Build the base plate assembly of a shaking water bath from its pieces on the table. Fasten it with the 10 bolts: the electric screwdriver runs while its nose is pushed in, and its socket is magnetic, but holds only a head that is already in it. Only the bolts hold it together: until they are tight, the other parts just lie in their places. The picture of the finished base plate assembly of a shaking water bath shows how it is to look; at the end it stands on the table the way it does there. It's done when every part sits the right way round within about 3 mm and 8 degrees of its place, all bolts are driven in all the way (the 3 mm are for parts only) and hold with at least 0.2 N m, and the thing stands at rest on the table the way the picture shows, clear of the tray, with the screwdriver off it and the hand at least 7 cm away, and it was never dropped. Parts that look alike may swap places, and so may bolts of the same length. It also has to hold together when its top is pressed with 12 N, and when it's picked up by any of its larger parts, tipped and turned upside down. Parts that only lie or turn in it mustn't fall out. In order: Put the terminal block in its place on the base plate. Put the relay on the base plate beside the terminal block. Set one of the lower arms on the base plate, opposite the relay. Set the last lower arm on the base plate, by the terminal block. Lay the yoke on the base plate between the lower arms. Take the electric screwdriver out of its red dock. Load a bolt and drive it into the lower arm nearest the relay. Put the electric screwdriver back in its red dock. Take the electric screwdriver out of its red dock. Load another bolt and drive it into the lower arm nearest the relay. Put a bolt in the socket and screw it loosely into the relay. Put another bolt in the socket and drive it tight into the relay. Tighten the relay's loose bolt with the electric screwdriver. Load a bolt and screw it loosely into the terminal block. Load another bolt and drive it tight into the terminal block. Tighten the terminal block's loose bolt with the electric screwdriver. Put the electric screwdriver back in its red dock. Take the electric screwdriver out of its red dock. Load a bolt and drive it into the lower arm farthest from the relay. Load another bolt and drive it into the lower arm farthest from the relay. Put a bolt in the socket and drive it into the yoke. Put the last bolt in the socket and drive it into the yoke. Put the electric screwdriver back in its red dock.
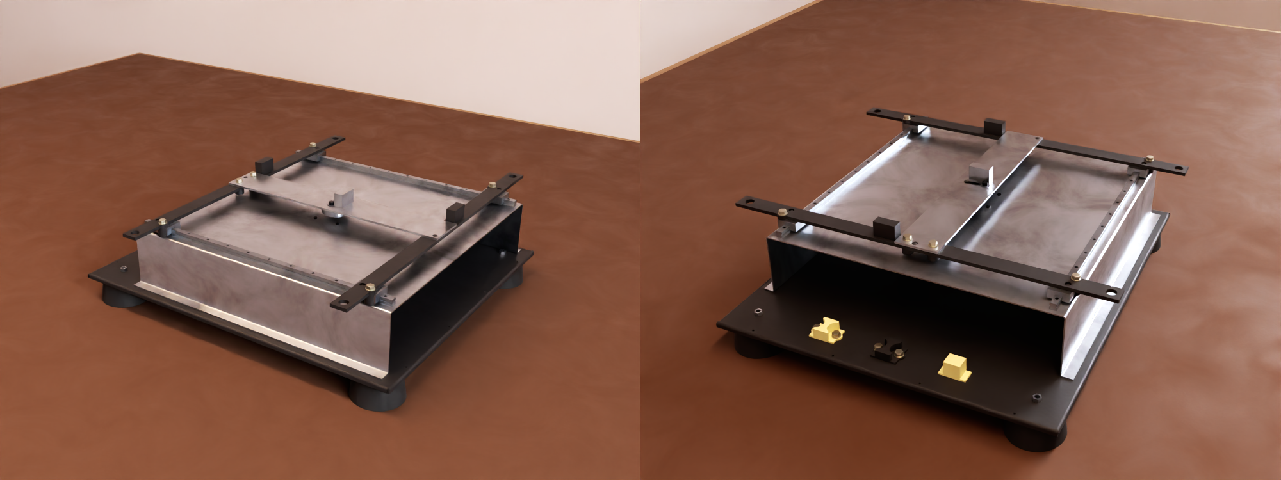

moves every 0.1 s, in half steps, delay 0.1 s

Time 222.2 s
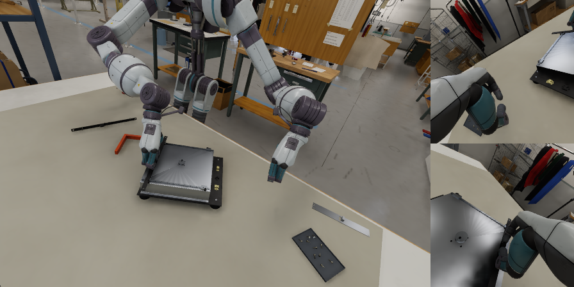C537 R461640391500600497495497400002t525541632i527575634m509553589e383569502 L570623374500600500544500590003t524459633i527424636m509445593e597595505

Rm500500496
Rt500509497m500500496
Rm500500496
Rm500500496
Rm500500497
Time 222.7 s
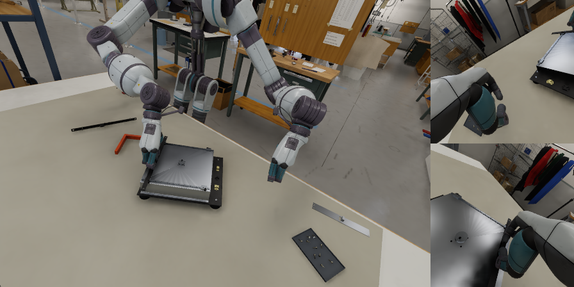C537 R461640391500600497495497400002t525542632i527574635m509553583e383569502 L570623374500600500544500590003t524459633i527424636m509445593e597595505

Rm500501497
hold
R500500500m500502499
R499500498500496500500m500502499
R499502498
R497502500500494500500
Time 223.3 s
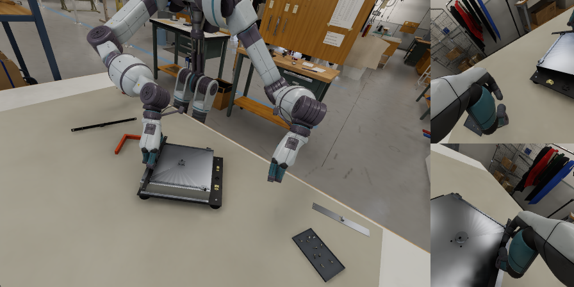C537 R461640391500600497495497400003t525541632i527574635m509555579e382569502 L570623374500600500544500590003t524459633i527424636m509445593e597595505

Rt501509496
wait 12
Rt500505498i500495498
Rt500501500i500499500
Rt500499500i500501500
hold
Rt500499500i500501500
Rt500499500i500501500
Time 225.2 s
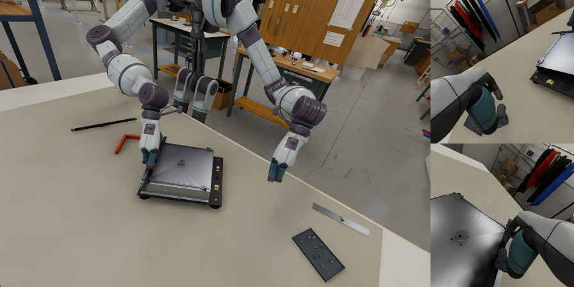C537 R460640391500600497498497400006t525540633i527575635m509556579e382569502 L570623374500600500544500590003t524459633i527424636m509445593e597595505

Rt500497500i500503500
Rt500497500i500503500
Rt500497500i500503500
hold
Rt500499500
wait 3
Rt500501500
hold
hold
Ri499500500
R500494500
R500484500i500499500
R497472503i500500501m500499505e487482497
R494460505m500500507
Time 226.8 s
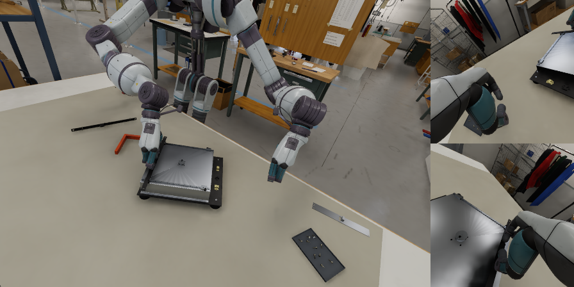C537 R460639391500600497498497400010t525537632i526579635m509556579e381568502 L570623374500600500544500590003t524459633i527424636m509445593e597595505

R487454506m500500507
R482456509t500500501m500500507
R482464509m500499506
R484472505m500499506
R491482502e487484500
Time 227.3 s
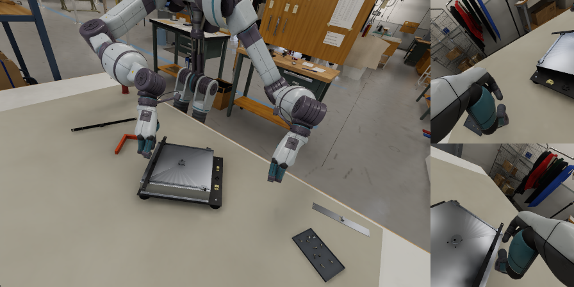C537 R457628393500600497498497400010t525537633i526579636m509555589e375563503 L570623374500600500544500590003t524459633i527424636m509445593e597595505

Ri500501500
hold
R500502500
hold
hold
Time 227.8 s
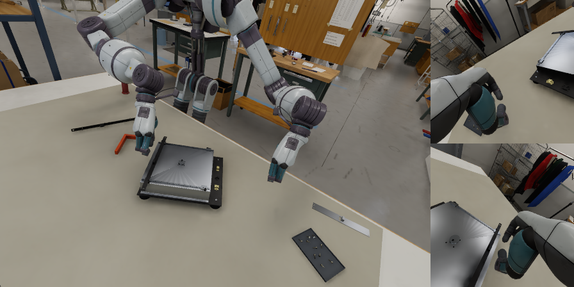C537 R456626393500600497498497400010t525537633i526580636m509555593e374561503 L570623374500600500544500590003t524459633i527424636m509445593e597595505

hold
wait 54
R496498501 L495502504t500503501i499497500
R485494507 L485502510t500507501i499494500
R470486511 L468502518500502500500t500510501i499491500
R455476518 L450504527500506500500t500511500i499490499
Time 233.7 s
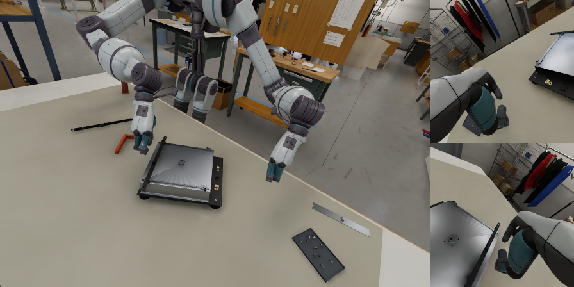C537 R454625393500600497498497400010t525537633i526580636m509555593e372561503 L568624375500600500544500590007t524461633i526422636m509445593e596596506

R439470526 L436506539500506500500t500511500i499489499
R428464535e435472537 L424504546500506500500t500508500
R422460537 L415506550500508500500t500505500
R418456538503500500500 L415508550500508500500e477522529
R418458538 L416512552501506502500
